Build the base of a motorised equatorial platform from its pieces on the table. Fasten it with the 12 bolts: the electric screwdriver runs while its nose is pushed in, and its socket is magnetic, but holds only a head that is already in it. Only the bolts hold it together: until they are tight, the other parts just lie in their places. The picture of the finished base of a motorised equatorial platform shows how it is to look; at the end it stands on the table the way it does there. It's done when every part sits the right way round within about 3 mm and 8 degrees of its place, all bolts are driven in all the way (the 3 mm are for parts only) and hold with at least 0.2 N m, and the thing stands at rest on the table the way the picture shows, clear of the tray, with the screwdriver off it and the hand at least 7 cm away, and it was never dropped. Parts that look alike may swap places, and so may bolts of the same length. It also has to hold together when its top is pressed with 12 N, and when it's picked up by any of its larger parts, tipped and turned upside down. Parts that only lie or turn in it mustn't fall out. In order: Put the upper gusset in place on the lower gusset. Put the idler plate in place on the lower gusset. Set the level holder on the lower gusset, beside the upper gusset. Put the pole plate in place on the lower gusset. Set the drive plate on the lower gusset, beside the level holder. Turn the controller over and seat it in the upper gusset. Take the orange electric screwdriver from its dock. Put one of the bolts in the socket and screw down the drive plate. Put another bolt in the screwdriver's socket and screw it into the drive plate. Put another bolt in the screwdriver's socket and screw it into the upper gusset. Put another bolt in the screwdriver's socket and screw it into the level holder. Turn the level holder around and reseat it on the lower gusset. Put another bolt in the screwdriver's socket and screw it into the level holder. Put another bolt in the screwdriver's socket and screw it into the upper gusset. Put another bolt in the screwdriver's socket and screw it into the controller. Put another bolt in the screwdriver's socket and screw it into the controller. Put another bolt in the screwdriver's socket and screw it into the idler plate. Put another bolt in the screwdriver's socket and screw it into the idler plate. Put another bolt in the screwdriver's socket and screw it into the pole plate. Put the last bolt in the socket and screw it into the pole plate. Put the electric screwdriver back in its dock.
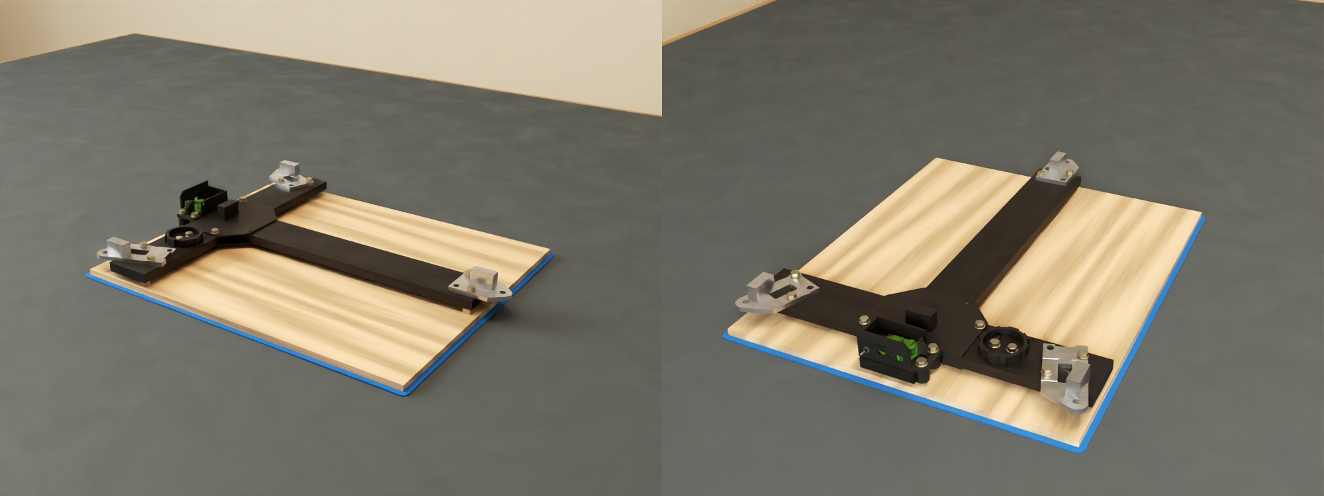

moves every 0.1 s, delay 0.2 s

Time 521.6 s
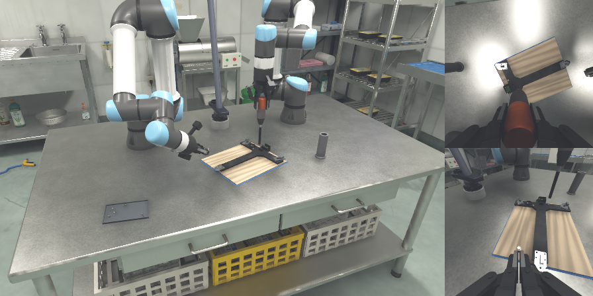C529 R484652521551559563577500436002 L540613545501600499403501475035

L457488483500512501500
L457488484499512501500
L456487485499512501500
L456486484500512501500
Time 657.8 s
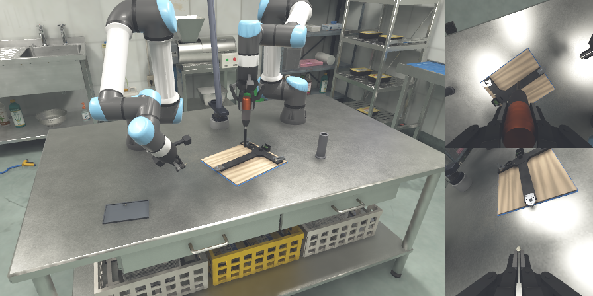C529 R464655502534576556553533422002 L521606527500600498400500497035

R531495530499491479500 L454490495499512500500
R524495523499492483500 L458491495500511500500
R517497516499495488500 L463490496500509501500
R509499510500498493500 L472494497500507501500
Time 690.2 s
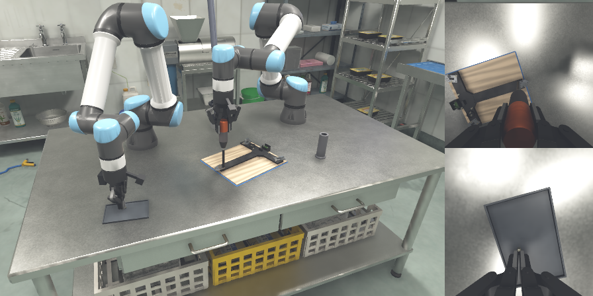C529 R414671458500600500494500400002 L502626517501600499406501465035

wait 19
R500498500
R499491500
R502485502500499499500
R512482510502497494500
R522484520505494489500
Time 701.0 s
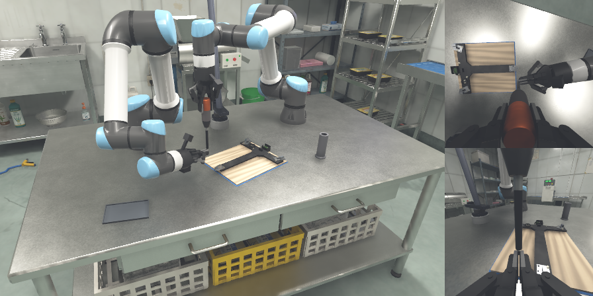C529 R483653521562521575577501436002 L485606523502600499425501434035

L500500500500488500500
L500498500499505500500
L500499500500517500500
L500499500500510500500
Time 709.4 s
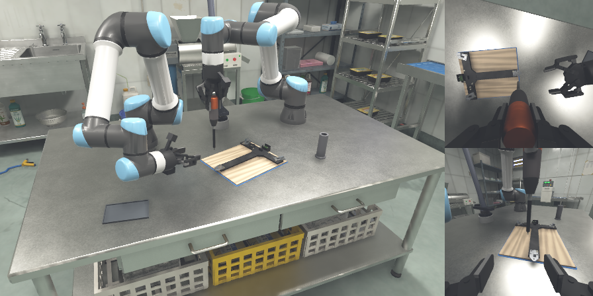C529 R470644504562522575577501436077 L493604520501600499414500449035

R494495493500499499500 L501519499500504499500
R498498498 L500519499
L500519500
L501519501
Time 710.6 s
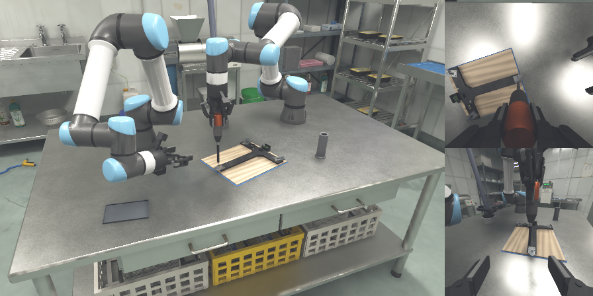C529 R464640498562521576577500436085 L496620520501600499406501465035

hold
hold
hold
hold
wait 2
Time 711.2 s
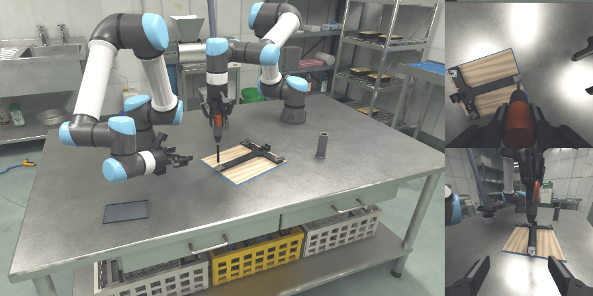C529 R464640498562521576577500436085 L496620520501600499406501465035

hold
hold
hold
L500500499
L499501499
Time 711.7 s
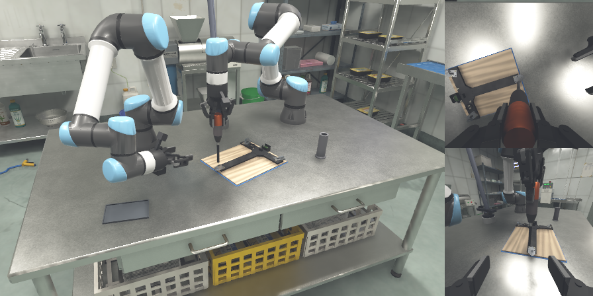C529 R464640498562521576577500436085 L496620520501600499406501465035

L499502500
L499502500
L500502500
L500502500
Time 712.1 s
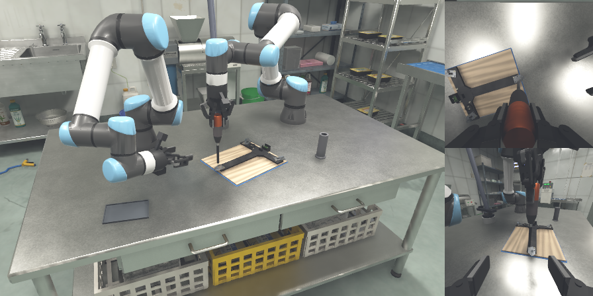C529 R464640498562521576577500436085 L496621519501600499407501465035

L500502500
hold
L500501500
L500501500
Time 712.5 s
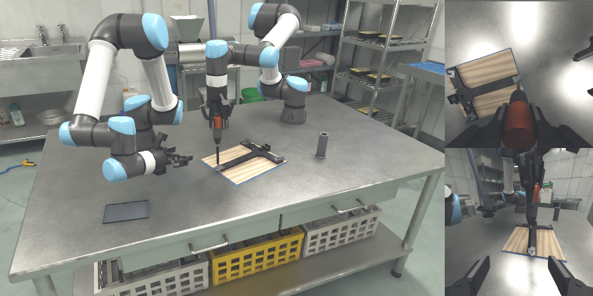C529 R464640498562521576577500436085 L496622519501600499406501465035

L500501500
hold
hold
hold
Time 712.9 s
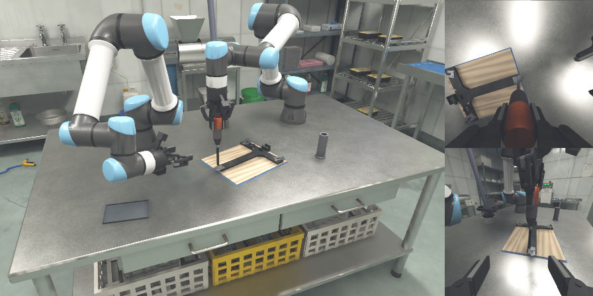C529 R464640498562521576577500436085 L496623519501600499406501465035

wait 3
L500501500
L500503500
L500504500
L500505500
hold
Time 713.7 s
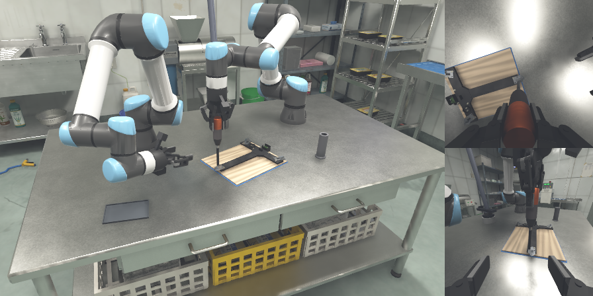C529 R464640498562521576577500436085 L496624519501600499406501465035

L500504500
hold
hold
hold
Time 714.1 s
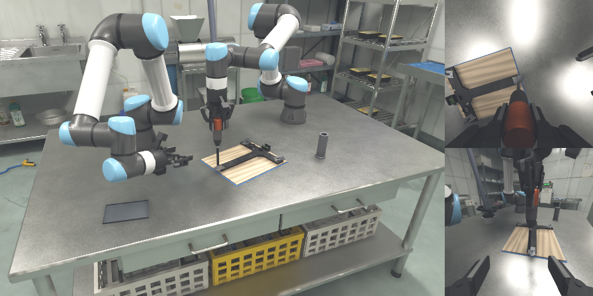C529 R464640498562521576577500436085 L496624519501600499406501465035

L500504500
hold
hold
L500504500
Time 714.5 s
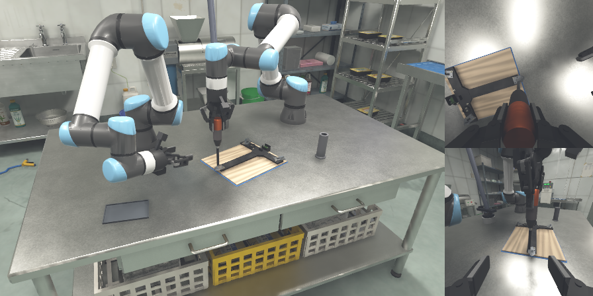C529 R464640498562521576577500436085 L496625519501600499407501465035

hold
hold
L500504500
hold
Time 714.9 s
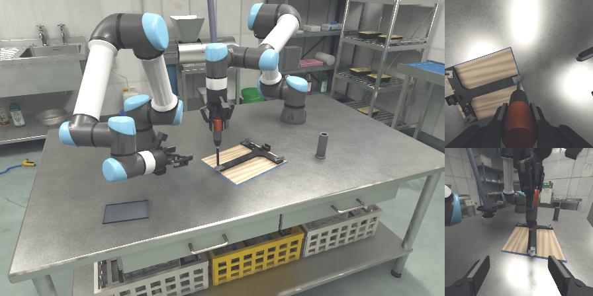C529 R464640498562521576577500436085 L496625519501600499407501465035

hold
L500504500
hold
hold
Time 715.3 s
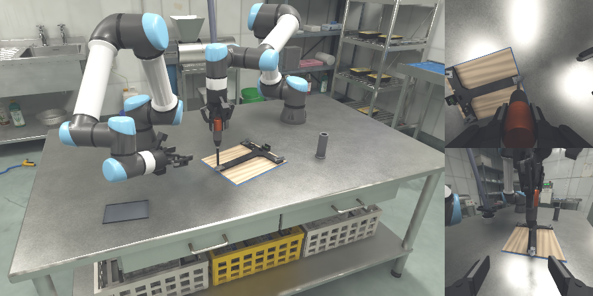C529 R464640498562521576577500436085 L496625519501600499407501465035

L500504500
hold
L500505500
hold
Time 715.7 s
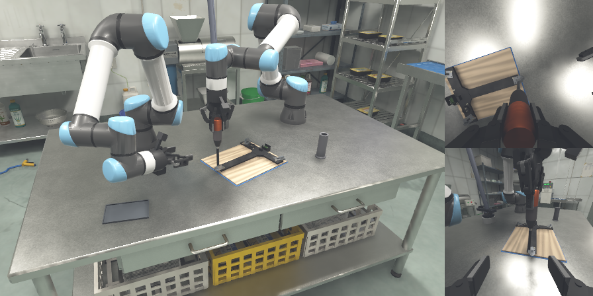C529 R464640498562521576577500436085 L496625519501600499407501465035

hold
hold
hold
hold
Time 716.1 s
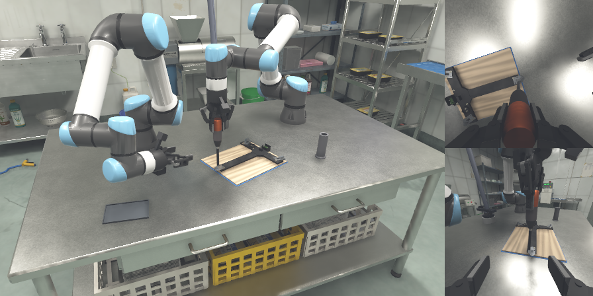C529 R464640498562521576577500436085 L496625519501600499407501465035

hold
L500505500
hold
hold
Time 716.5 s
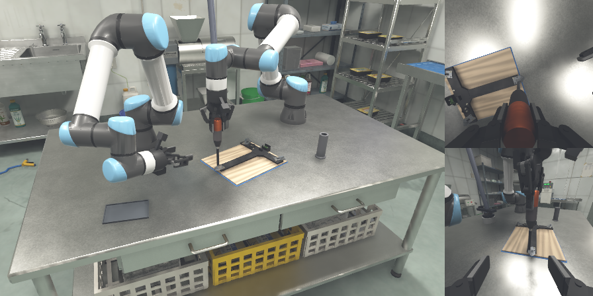C529 R464640498562521576577500436085 L496625519501600499407501465035

hold
hold
hold
hold
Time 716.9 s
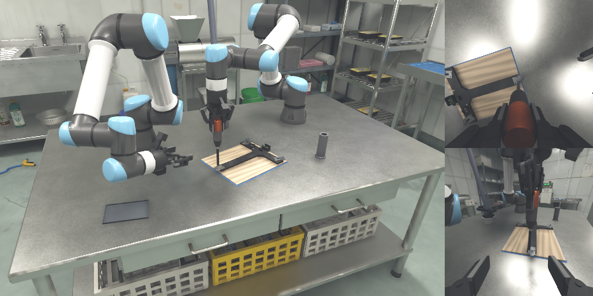C529 R464640498562521576577500436085 L496626519501600499407501465035

hold
hold
hold
hold
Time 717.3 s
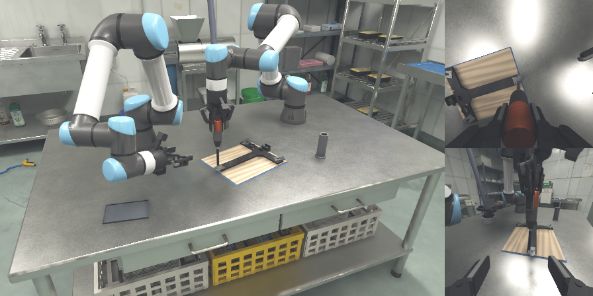C529 R464640498562521576577500436085 L496626519501600499407501465035

hold
hold
hold
hold
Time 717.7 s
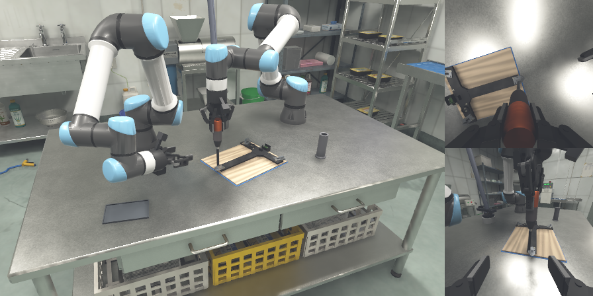C529 R464640498562521576577500436085 L496626519501600499407501464035

hold
hold
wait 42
L500500500
L500495501
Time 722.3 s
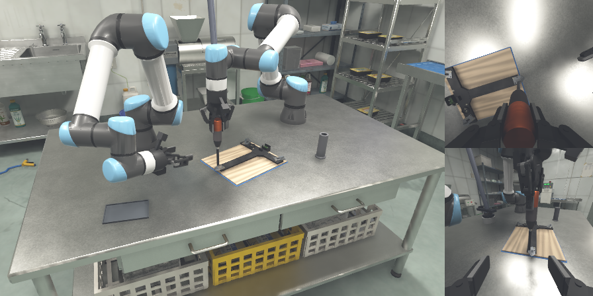C529 R464640498562521576577500436085 L496626519501600499407501465035

L500486501
L500474501
L507468502
L519471504
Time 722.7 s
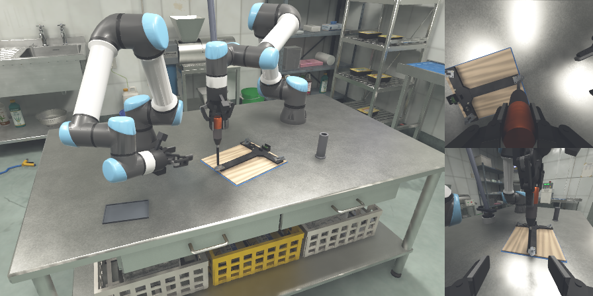C529 R464640498562521576577500436085 L496621519501600498406500465035

L530477507
L538484510
L544488511500500500500
L546489513
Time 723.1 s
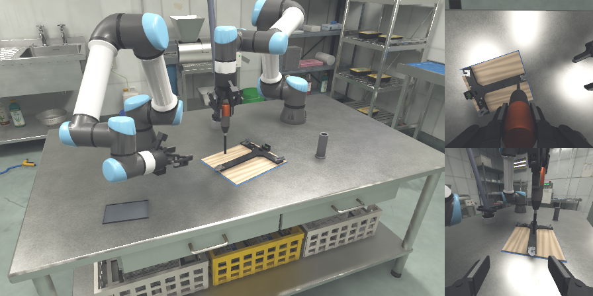C529 R464640498562521576577500436085 L503611521501600499406500465035

L547489513
L546488513
L546488512
L545489510
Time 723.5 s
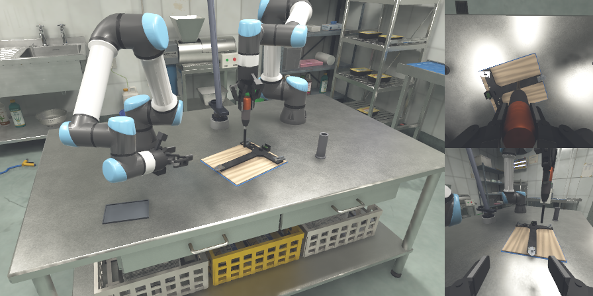C529 R464640498562521576577500436085 L526606527500600498406499465035

L545490509
L546490511
L546490512
L547490512
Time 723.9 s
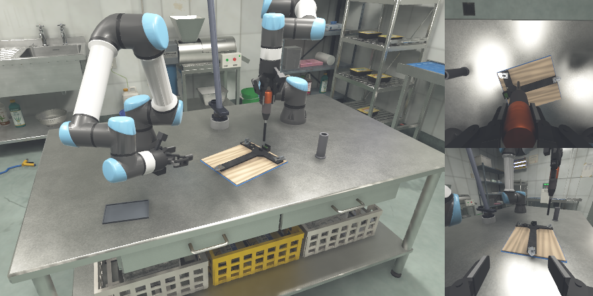C529 R464640498562521576577500436085 L546601532500600498406499465035

L545490511
L543489511
L543490511
L545489511
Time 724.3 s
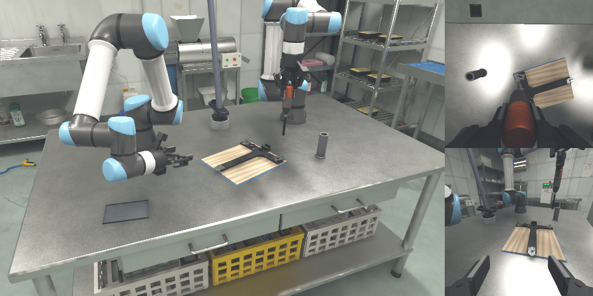C529 R464640498562521576577500436085 L567597537500600498406499465035

L547490512
L547492512
L547496512
L547500513
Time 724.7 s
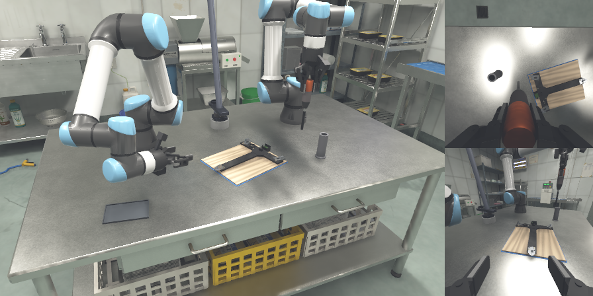C529 R464640498562521576577500436085 L587593543500600498406499465035

L543504512
L536508508
L524514504
L511522502
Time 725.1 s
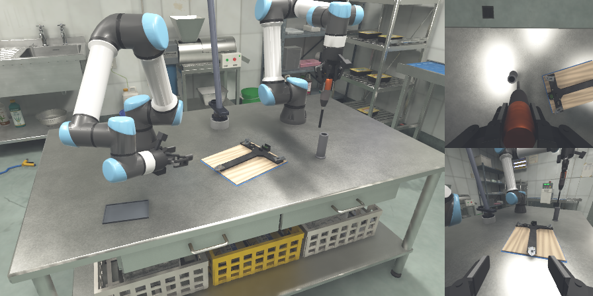C529 R464640498562521576577500436085 L606594548499600499406499465035

L504526501
L501526500
L499527500
L498529499
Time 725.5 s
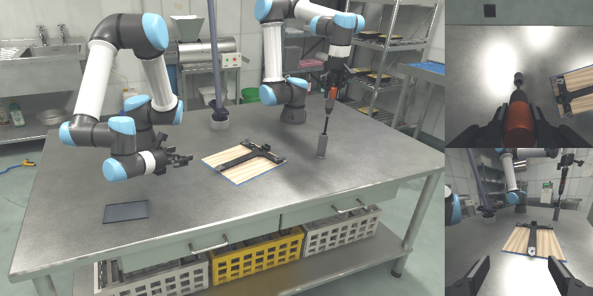C529 R464640498562521576577500436085 L611604549500600499406500465035

L499529499
L499528500
L499525500
L499521500
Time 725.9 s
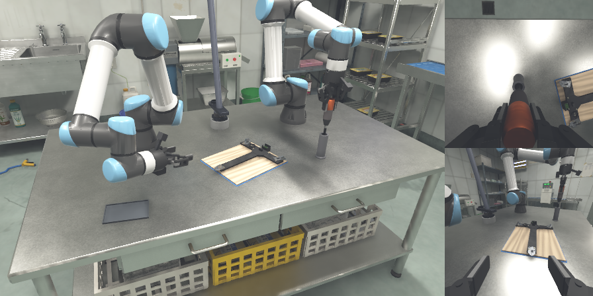C529 R464640498562521576577500436085 L611617549500600499406500465035

L499515500
L499509500
L500505500
L501505500
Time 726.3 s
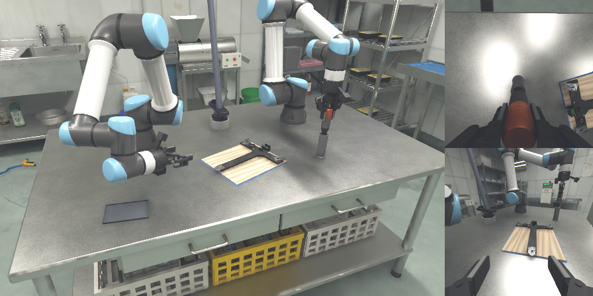C529 R464640498562521576577500436085 L610625549500600499406500465035

L501506501
L501506501
L501503501
L500502501
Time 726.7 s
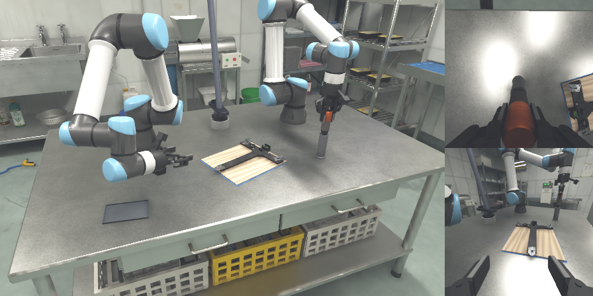C529 R464640498562521576577500436085 L611629549500600499406500465035

hold
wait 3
L500503501500500500525
hold
hold
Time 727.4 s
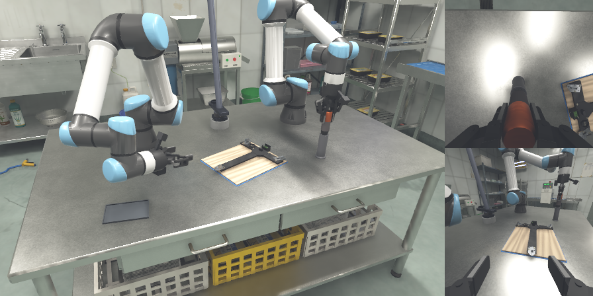C529 R464640498562521576577500436085 L611629549500600498406499465035

L500500500
hold
hold
L500499500500500500504
